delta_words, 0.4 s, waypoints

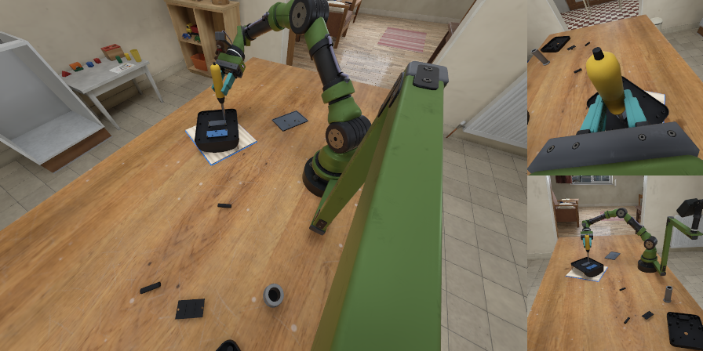R -162 341 644, -41 53 -75, -88 -1 47, 33. Camera 537, 0 81 59, 100 0 0

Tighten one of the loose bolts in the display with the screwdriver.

R up 2 near 1 tipaway 0 close 10
